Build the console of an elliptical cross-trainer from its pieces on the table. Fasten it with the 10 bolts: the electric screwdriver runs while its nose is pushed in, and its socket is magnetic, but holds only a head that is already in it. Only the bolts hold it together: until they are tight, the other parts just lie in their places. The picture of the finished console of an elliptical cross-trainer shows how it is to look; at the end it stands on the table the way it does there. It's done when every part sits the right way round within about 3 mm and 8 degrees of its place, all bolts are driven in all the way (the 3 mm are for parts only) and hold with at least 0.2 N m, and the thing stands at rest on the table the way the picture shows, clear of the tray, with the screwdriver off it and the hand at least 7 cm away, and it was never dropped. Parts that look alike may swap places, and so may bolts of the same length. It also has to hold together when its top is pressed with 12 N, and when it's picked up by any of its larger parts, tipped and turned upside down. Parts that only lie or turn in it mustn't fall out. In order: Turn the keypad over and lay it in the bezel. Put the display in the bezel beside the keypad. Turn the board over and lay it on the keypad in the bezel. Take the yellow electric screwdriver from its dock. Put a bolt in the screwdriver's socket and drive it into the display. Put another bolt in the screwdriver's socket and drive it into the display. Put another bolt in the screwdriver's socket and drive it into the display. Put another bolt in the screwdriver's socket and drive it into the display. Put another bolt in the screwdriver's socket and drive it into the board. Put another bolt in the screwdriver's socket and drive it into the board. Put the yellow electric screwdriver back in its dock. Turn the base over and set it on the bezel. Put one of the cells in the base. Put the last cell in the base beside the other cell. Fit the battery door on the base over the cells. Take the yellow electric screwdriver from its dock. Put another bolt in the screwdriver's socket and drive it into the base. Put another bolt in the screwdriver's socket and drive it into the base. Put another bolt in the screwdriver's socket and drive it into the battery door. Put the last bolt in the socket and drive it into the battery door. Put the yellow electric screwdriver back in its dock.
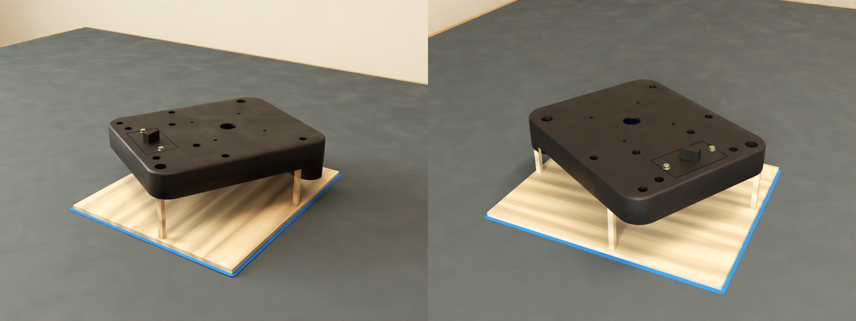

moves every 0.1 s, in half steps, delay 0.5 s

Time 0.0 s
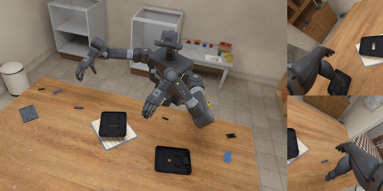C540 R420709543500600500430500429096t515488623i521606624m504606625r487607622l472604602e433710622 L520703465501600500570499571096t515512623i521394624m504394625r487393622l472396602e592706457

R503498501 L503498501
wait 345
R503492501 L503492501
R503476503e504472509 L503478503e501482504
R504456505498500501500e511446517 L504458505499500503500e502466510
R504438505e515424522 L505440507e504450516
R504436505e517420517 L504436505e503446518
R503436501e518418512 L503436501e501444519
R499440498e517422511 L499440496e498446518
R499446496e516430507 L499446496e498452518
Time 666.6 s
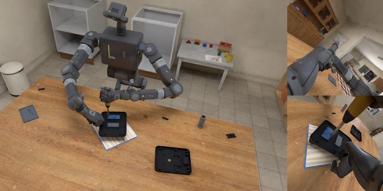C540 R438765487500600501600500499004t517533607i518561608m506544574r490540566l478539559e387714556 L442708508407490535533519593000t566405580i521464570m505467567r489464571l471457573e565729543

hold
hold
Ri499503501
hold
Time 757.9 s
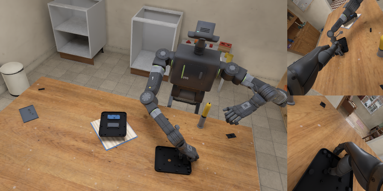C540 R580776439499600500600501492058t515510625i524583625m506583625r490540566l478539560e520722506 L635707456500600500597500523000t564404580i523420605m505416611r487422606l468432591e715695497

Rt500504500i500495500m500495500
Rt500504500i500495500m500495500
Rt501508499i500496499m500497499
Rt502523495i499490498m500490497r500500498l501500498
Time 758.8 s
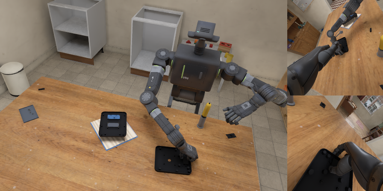C540 R580776440500600500600500492040t515518624i524573625m506573625r490540566l478539560e519722506 L635707456500600500597500523000t564404580i523420605m505416611r487422606l468432591e715695497

R499492502r500500497l500500498
R499482502l500501498
R501470502r500501498l500501498
R501460502t504538486l500501498
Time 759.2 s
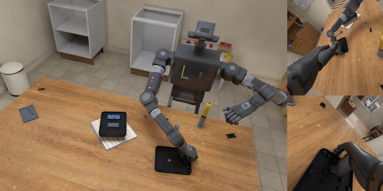C540 R580776440500600500600500492038t515520624i524573625m506573625r490540562l479539556e519722506 L635707456500600499597500523000t564404580i523420605m505416611r487422606l468432591e715695497

R499450502r499501498l500501498
R497440503
R496426501r500501499l500501499
R499414502r500502499
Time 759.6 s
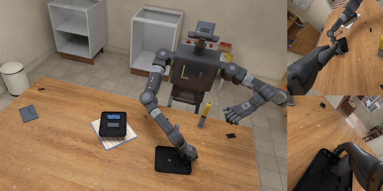C540 R580774440500600500600500492038t515520624i524572625m506573625r490540559l479540554e519721505 L635707456500600500597500523000t564404580i523420605m505416611r487422606l468432591e715695497

R499414502
R499420502
R499434502e495464489
R501452502
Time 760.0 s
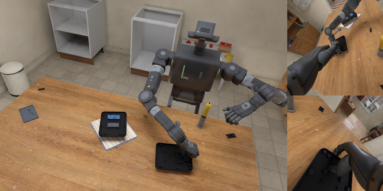C540 R580764440500600499600500492038t515520624i524572625m506573625r490541557l478541551e516717504 L635707456500600500597500523000t564404580i523420605m505416611r487422606l468432591e715695497

R501470502
hold
hold
hold
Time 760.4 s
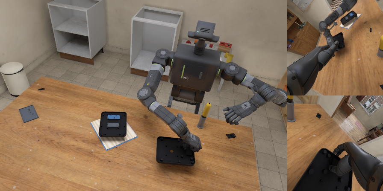C540 R580749440500600499600500492038t515520624i524572625m506573625r490543556l478542551e515711502 L635707456500600500597500523000t564404580i523420605m505416611r487422606l468432591e715695497

hold
hold
hold
hold
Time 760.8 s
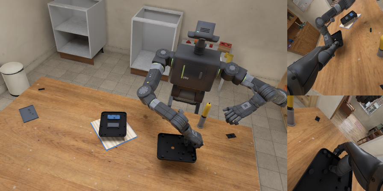C540 R580744439500600500600500492038t515520624i524572625m506573625r490543556l478542551e515708502 L635707456500600500597500523000t564404580i523420605m505416611r487422606l468432591e715695497

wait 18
Rt503538486
hold
hold
hold
hold
hold
hold
hold
hold
hold
hold
hold
Rt504538486
B500498500
B500492500
R497496503 B500482500
B500471500
B500462500
B501453500
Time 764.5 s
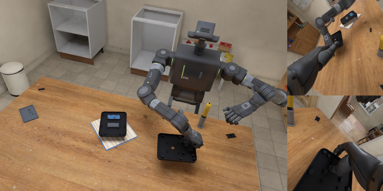C540 R580744440500600500600500492038t515520624i524572625m506573625r490543556l478542551e514709502 L635707456500600500597500523000t564404580i523420605m505416611r487422606l468432591e715695497

B501446500
B500438501
B500434501
B500431500
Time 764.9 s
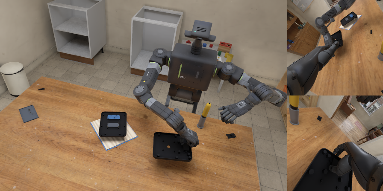C540 R570744443500600500600500492038t515520624i524572625m506573625r490543556l478542551e503709505 L625707459500600500597500523000t564404580i523420605m505416611r487422606l468432591e704695499

B501430500
B501428500
B501429501
B500433500
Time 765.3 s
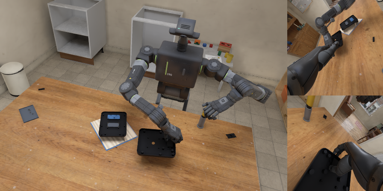C540 R546744449500600500600500492038t515520624i524572625m506573625r490543556l478542551e480709512 L601707466500600500597500523000t564404580i523420605m505416611r487422606l468432591e681695507

B500436500
B500442500
B501448501
B501457500
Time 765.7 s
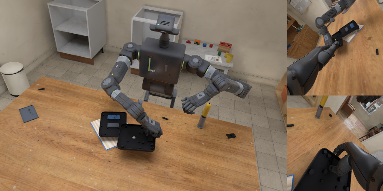C540 R517744457500600500600500492038t515520624i524572625m506573625r490543556l478542551e452709519 L572707474501600500597500524000t564404580i523420605m505416611r487422606l468432591e653695515

B500466500
B500476500
B500486500
hold
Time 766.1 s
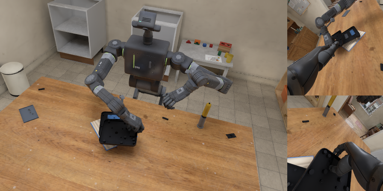C540 R494744464500600499600500492038t515520624i524572625m506573625r490543556l478542551e428708526 L548707482501600499597500524000t564404580i523420605m505416611r487422606l468432591e629695522

hold
hold
hold
hold
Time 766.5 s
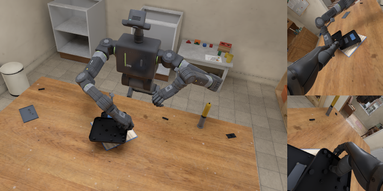C540 R483744467500600499600500492038t515520624i524572625m506573625r490543556l478542551e418708529 L538707485501600499597499524000t564404580i523420605m505416611r487422606l468432591e618695525

hold
hold
hold
hold
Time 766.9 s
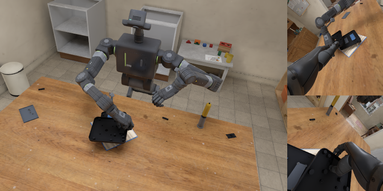C540 R484744467500600500600500492038t515520624i524572625m506573625r490543556l478542551e418708529 L539707484500600500597500524000t564404580i523420605m505416611r487422606l468432591e618695525

hold
hold
hold
hold
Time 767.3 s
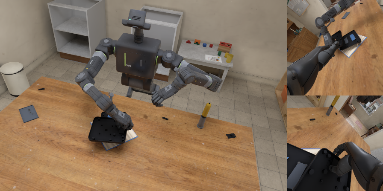C540 R483744467500600500600500492038t515520624i524572625m506573625r490543556l478542551e417709529 L538707484500600499597500523000t564404580i523420605m505416611r487422606l468432591e618695525

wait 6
Lt507509506i499497506m500504499r500501500
Lt512537524i497489516m500519493r501511496l501503499
Lt495568540i494481518m500532481r501525487l503512496
Ri497479494 Lt457587537i494480510m501533470r503533469l507523484
Lt443571520i496489503m501520473r503525467l509525474
Lt460540504i498496500l509514478
Lt484518497m501502494l505505486
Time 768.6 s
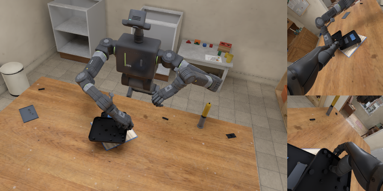C540 R483744467500600500600500492038t515520624i524572625m506573625r490543556l478542551e418709529 L538707484500600500597500524000t568410584i522417609m505419610r487423606l468432591e618695525

Lt492507498m500501497r500501496
Lt494503499l501500497
hold
hold
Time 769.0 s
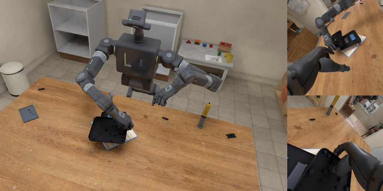C540 R483744467500600500600500492038t515520624i523572625m506572625r490543556l478542551e418709529 L538707484500600499597500524062t528501626i516395624m506455578r490458572l476459569e618695525

hold
hold
hold
hold
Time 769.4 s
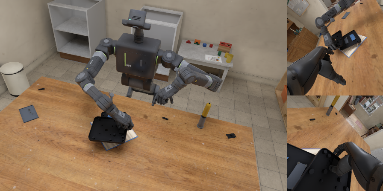C540 R483744467500600500600500492038t515520624i523572625m506572625r490543556l478542551e418709529 L538707484500600500597500524072t516512623i515394624m506456574r490460566l479461560e618695525

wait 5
R497494503502502499500 L495494504498502501500t500495501i500505501
R491486505507502496500 L486486508496506501500t500489501i500511501
R484476509516506489500 L475474514492512500500t500488501i500508501
R478466511523508485500 L466462518490518501500t500496500i500506500
R472462512528510481500 L458456521488524501500
R470462513532512480500 L452454522486528502500t500503499
R468464513534512480500 L450458523485528504500t500500499
R469466515534512480500 L450464523483528505500t500499500i500502500
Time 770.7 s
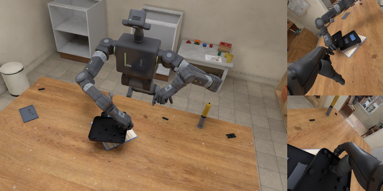C540 R483743468502600503600498491038t515520624i523572625m506572625r490543556l478542551e417708529 L537706485500600498598501521061t515506624i515403625m506456574r490460566l478461560e617695523

R469468515533512478500 L450470523483530505500t500493501i500508501m500500499r500500499l500500499
R470472517531512478500 L449476525483528505500t500484501i500516501m500500497r500500497l501500497
R469474515531512478500t503538486 L449480525483528507500t500498500i500498500m500500501r500500501l501500500
R469476515534512480500 L448484523483528507500
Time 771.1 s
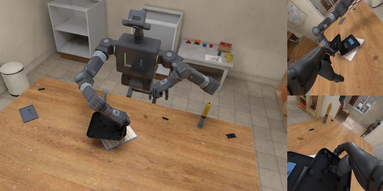C540 R478736470516597521598488483038t515520624i523572625m506572625r490543556l478542551e416708530 L529698488498599490600503505057t515503625i516407625m506456574r490460566l478461560e610696515

R471480515534512480500 L450488523484528509500m500500502r500500502
R472482517534512480500m500480492 L450490523482528509500
R470482517533512478500t505538486i498480495 L451492525482526509500
R470482517533512478500e480516516 L451494525482526509500
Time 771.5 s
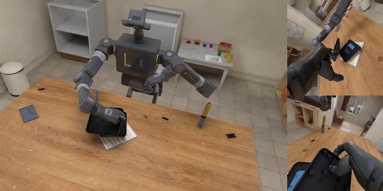C540 R473730474532586539593479472038t515520624i523572625m506573625r490543556l478542551e413710531 L519693492491597479599506486040t515492626i515418626m506456572r490460564l479461558e602696508

R470486517533512478500t506539486 L451500525482526509500
R468488518534512480500 L450504527481526512500
R470490517534512480500 L450508529481526512500
R472490517532512480500t507539486 L454512528481524514500
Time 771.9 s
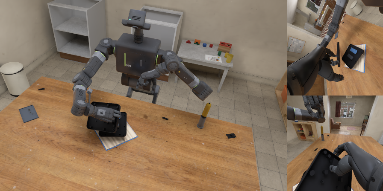C540 R468726477547570553587474459038t513520624i523572625m507573625r490543556l478542551e411713534 L509691495481594471594508466051t516498625i515408625m506456574r490460566l479461559e596697504

R472492519533512478500 L453516526481524514500
R472494519533512478500 L453518524479524514500
R472496519533512478500 L450520523479524514500
R472498519533512478500 L448524521480524516500
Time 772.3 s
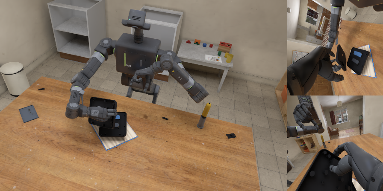C540 R463723480561550562579472446038t513520624i523572625m507573625r490543556l478542551e407717538 L500691499469588463586509450051t515499625i515408625m506456574r490460566l479461559e590701501

R473500520533512478500t507539486 L450526521480522516500
R473502520533512478500 L452528520480522516500
R473502522533512478500e477534548 L452532522480520516500
R473504522533512478500 L452538520480520518500
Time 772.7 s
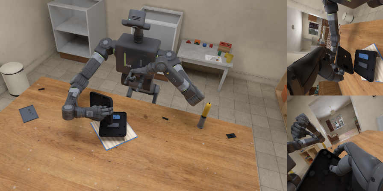C540 R458721483571526565570474434038t513520624i523572625m507573625r490543556l478542551e403725544 L490694504456579458576509435052t515499625i515408625m506456574r490460566l479461559e585707500

R473508522534512480500e492542552 L452544520480520518500
R475512520532510480500 L452550522479520521500
R480510518526510482500e513546544 L454556522479518521500
R486510515523508485500 L454562522479516521500
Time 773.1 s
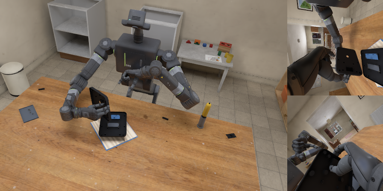C540 R453721486579501562561480423038t514520624i523572625m507573625r490543556l478542551e399732553 L480699507441568456564507424052t515499625i515408625m506456574r490460566l479461560e580715501

R489508514519506488500 L453560516482514518500
R490506509514504492500 L450554508486512515500
R493502506508502493500t508539485 L454542499491508511500
R497500503505502496500 L458532491
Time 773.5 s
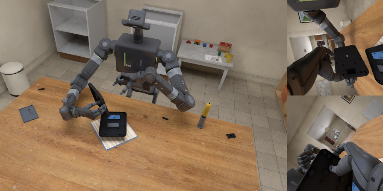C540 R448722490581477553552490415038t514520624i523572625m507573625r490543556l478542551e399740563 L470708511428554457553503415052t515499625i515408625m506456574r490460566l479461560e576726505

R501498502 L466520489
Rt506539486 L474512491498500501500
L486506494
L495502497
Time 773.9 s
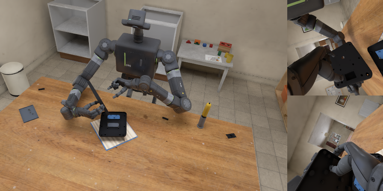C540 R445723492581465547548495413038t514520624i523572625m507573625r490543556l478542551e399744568 L460719513419540458545499411052t515499625i515408625m506456574r490460566l479461560e573735511

hold
hold
hold
hold
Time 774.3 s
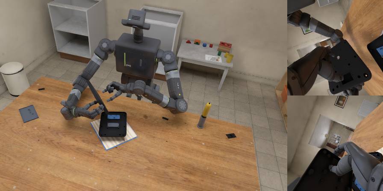C540 R445723492581464546548496412038t515520624i523572626m507572625r490543556l478542551e399744568 L453723511418538458544498410052t515499625i515408625m506456574r490460566l479461560e569737511

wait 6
Rt505539486
hold
hold
hold
hold
hold
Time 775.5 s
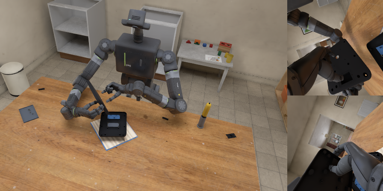C540 R445723492581464546548496412038t515520624i523572626m507572625r490543556l478542551e399744568 L453723510418538458544498410052t515499625i515408625m506456574r490460566l479461559e568737511

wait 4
Ri499480494
hold
Ri498480494
Rt507539486
hold
hold
hold
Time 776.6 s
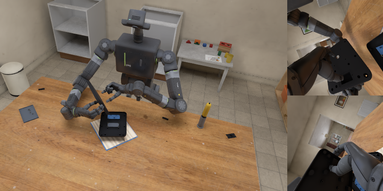C540 R445723492581464546548496412038t514520624i524572625m507573625r490543556l478542551e399744568 L453723510418538458544498410052t515499625i515408625m506456574r490460566l479461560e568737511

hold
hold
hold
hold
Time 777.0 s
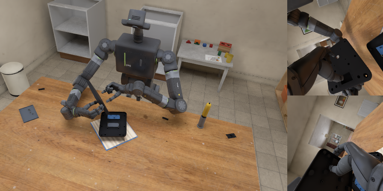C540 R445723492581464546548496412038t515520624i524572625m507572625r490543556l478542551e399744568 L453723510418538458544498410052t515499625i515408625m506456574r490460566l479461559e568737511

hold
Rm498480493
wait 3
L501498502
L496500501
L493502498
L491502496499502502500
L491502496
L489504499
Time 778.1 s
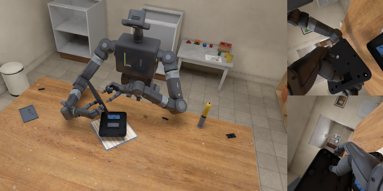C540 R445723492581464546548496412038t515520624i524572625m506572625r490543556l478542551e399744568 L453723510418538458544498410052t515499625i515408625m506456574r490460566l479461560e568737511

L489504499
L489504499
L491502496
L491502496
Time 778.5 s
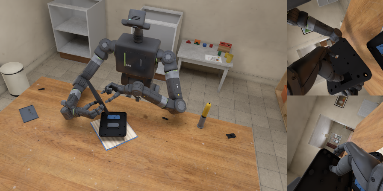C540 R445723492581464546548496412038t515520624i524572625m506572625r490543556l478542551e399744568 L451724510417537459544498410052t515499625i515408625m506456574r490460566l479461559e567738511

L491502496
L491502496
L491502496
L491502496
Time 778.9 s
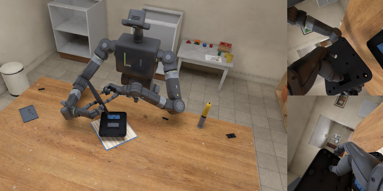C540 R445723492581464546548496412038t515520624i524572625m506572625r490543556l478542551e399744568 L448725509417537459544498410052t515499625i515408625m506456574r490460566l479461560e565738511

L491502496
Rm499481493 L493502496i499499500
L494502495
L498502499
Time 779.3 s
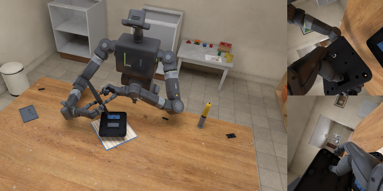C540 R445723492581464546548496412038t515520624i524572625m506572625r490543556l478542551e399744568 L446726508417537459544498410051t515499625i516408625m506456574r490460566l479461559e563738510

L500500500
Rt505539486 Lt500496500i501506500m500500499r500500499
Lt500489501i501512501m500500497r500500497l500500498
Lt500483500i501517500l500500497
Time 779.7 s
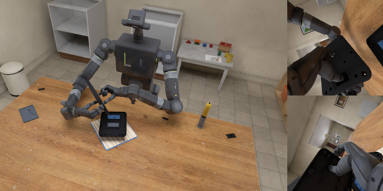C540 R445723492581464546548496412038t516520624i523572625m506572625r490543556l478542551e399744568 L444727507417537459544498410052t515499625i515407625m506456574r490460566l479461559e562738510

Lt500492500i500508500m500500497r500500497
Lm500500497r500500497l501500497
Lm500500497r500500497
Lt500494500m500500497r500500497l501499498
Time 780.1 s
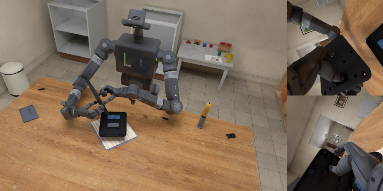C540 R445723492581464546548496412038t515520624i523572625m505572625r490543556l478542551e399744568 L444727507417537459544498410048t515496625i515411626m506456573r490460565l479461559e562738510

Lm500500497r500499497l500500498
Lm500500497l500500498
Rt505539486 Lt500491500i500509500m501500497r500499498l500500498
Lm501500497r500499498l500499498
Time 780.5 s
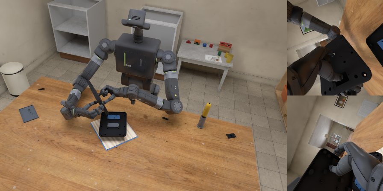C540 R445723492581464546548496412038t515520624i523572625m505572625r490543556l478542551e399744568 L444727507417537458544498410046t515495625i515412625m506456569r490460561l479461555e562738510

Lm500499498
Lm500499498r500499499l500499499
Lr499499499l500499499
Rt504532491i499484496m500484495 Lr499499499
